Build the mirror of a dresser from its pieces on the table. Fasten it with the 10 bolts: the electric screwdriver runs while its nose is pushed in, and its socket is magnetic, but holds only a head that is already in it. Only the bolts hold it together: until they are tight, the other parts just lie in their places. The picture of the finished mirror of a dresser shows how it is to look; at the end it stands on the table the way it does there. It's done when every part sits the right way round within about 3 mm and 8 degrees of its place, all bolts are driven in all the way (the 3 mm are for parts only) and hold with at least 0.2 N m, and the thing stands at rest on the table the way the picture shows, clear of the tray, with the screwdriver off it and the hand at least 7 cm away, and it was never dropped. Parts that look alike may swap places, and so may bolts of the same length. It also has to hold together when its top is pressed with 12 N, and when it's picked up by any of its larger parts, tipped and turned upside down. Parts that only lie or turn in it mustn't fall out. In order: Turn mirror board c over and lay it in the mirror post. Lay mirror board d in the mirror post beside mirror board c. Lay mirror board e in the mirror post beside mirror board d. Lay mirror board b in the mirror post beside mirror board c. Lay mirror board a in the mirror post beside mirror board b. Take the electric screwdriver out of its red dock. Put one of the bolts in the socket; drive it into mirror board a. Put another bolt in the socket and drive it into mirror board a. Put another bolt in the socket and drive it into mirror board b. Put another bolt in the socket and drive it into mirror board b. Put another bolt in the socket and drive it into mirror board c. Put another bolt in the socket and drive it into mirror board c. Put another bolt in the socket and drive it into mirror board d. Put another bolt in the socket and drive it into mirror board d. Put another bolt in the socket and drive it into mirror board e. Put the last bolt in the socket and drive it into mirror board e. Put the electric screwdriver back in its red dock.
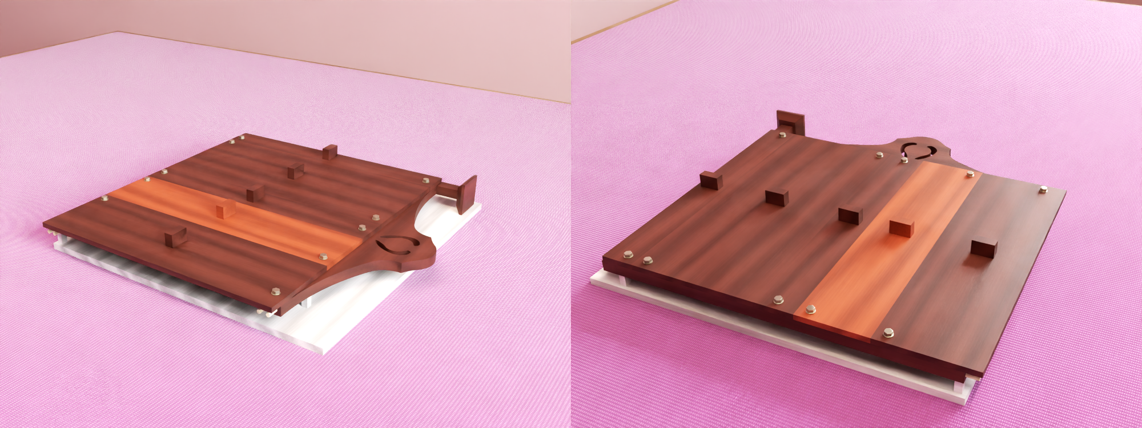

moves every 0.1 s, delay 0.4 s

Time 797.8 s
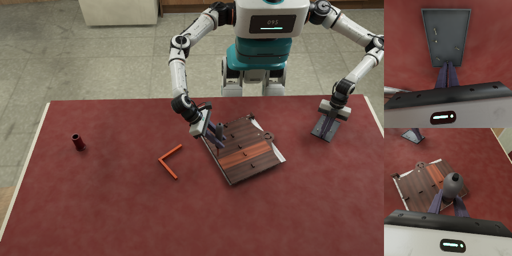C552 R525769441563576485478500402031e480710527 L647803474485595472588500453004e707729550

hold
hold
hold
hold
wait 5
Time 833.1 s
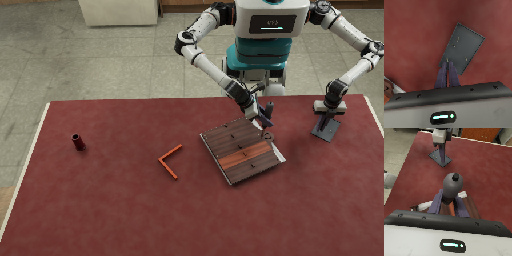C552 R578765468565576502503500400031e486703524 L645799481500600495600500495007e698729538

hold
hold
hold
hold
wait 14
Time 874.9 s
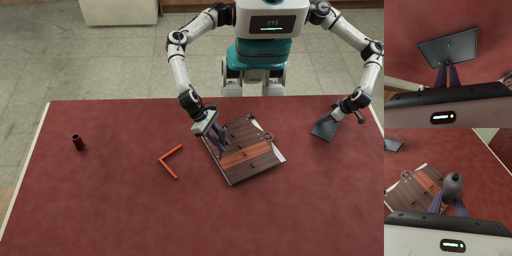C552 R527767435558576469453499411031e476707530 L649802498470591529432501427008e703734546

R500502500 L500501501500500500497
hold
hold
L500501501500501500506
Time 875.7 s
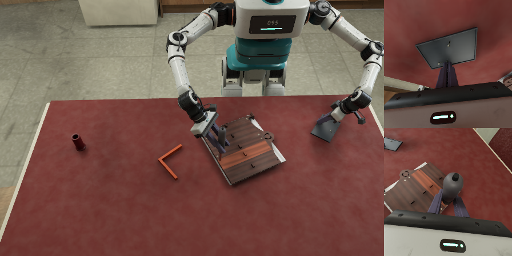C552 R527769435558576469453500412031e476708530 L649802497469591529432500427002e703734546

hold
R500499500
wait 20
R500501500 L501496501
R500503500 L501489500e501492499
R500506501 L499479499500501500500
R500508501 L499473499499504499500
R500508500 L497476498497512497500
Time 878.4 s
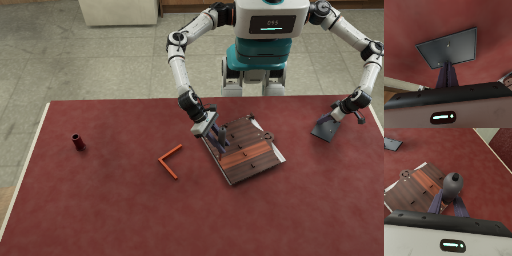C552 R527769435558576469453499411031e476708530 L649802497469591529431500427002e703734546

R500507500 L495485497495521496500
L494494495494527495500
L493497494492529495500
L492498494491529496500
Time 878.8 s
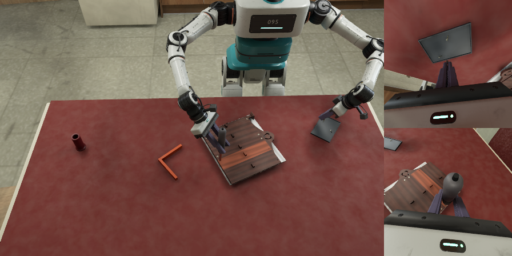C552 R527769435558576469453499412031e476708530 L649793497472592529428500431002e703730545

L492498494491529497500
R500507500 L493498493491529499500
L492498493491529500500
L491497492491529501500
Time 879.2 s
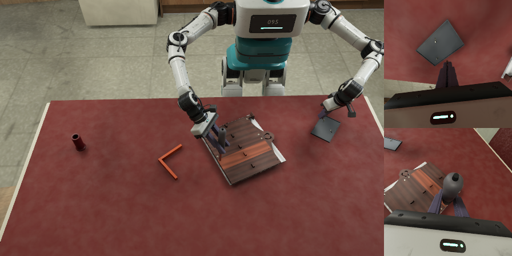C552 R527770435558576469453500412031e477708529 L647790496488595528408500460002e698728539

L489497492491529502500
L489497492491529503500
L489497493491529504500
R500507500 L488498494492529505500
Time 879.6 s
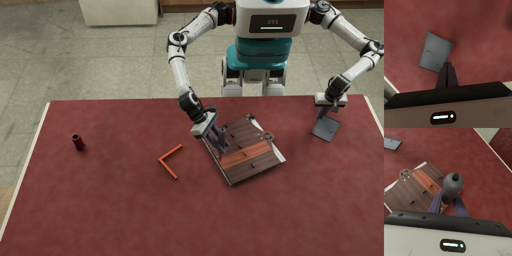C552 R527770435558576469453500412031e477708529 L643789493502599514401500510002e696727536

L488498494493529506500
L487497493493529507500
L486497493493528508500
L483497493493527511500
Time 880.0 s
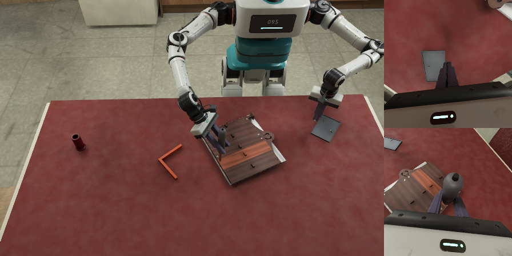C552 R527770435558576469453500411031e477708529 L638787490500600499415501553002e696726536

L478498492493526514500
R500507500 L474499490492522518500
L470500489492519523500
L468500490493517526500
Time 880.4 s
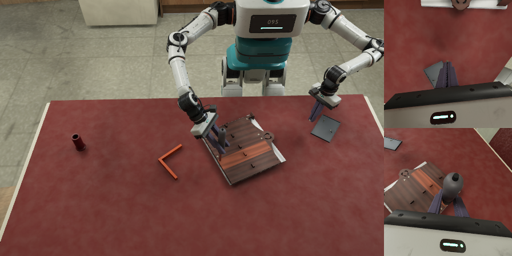C552 R527770435558576469453500412031e477708529 L632786487487599491446500584002e699726539

L466499490494514527500
L468499490496512526500
L472499491497511523500
L479499493498508518500
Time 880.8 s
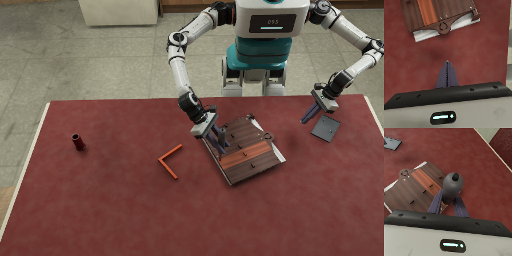C552 R527770435558576469453500412031e477708529 L620786483455589489476500597002e702730543

L486499496499506512500
R500506501 L492499498499503507500
hold
L500500500500500500500
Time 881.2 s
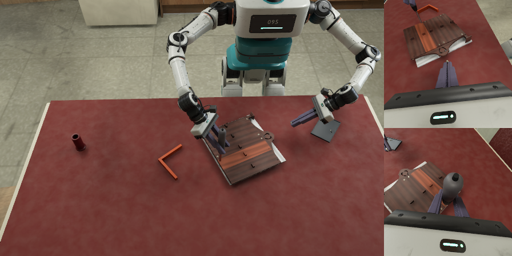C552 R527770435558576469453500412031e477708529 L607785479424565496494500600002e699740545

R500506500 L500501500
hold
hold
hold
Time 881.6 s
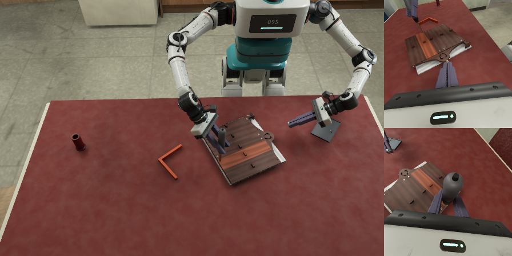C552 R527770435558576469453499412031e477708530 L605785478419558498498501600002e696744544

hold
hold
hold
hold
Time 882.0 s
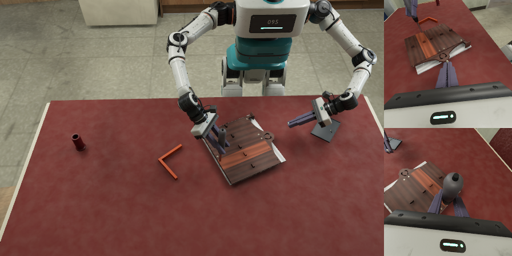C552 R527771435558576469454499411031e477708529 L605785479419558498498501600002e696744544

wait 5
R500505500
R500503500
R500500500
R500501501500498500500
R501502501500496500500
R501501501500496500500
R501500501500497500500
R500499501500497500500
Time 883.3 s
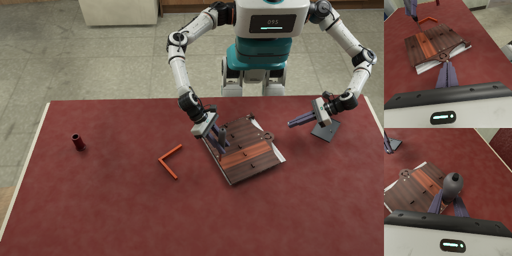C552 R527770435558576470454499411031e477708529 L605785479419559498498501600002e696744544

R500496500
R500493500
R500488500
R500484500
